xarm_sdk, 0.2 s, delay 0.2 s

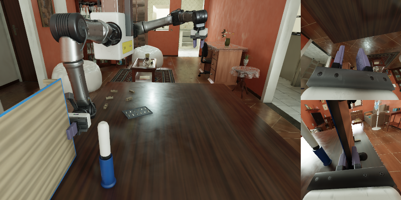R 123 -773 119, 17 -98 0, -98 -17 0, 10. L 558 42 335, 7 25 -97, -96 29 0, 34. Base. Camera 507 -1230 466, -19 90 -39, 98 21 1
right.set_servo_cartesian([123.0, -772.6, 119.5, 65.6, -89.9, 34.5])
right.set_gripper_position(87)
left.set_servo_cartesian([558.2, 41.9, 335.3, 179.9, 14.9, -107.1])
left.set_gripper_position(307)
base.move(0.0, 0.0, 0.0)

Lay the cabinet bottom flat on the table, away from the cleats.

right.set_servo_cartesian([118.7, -742.6, 122.4, 201.5, -89.7, -102.0])
right.set_gripper_position(0)
left.set_servo_cartesian([558.1, 41.7, 335.5, 180.1, 15.0, -107.1])
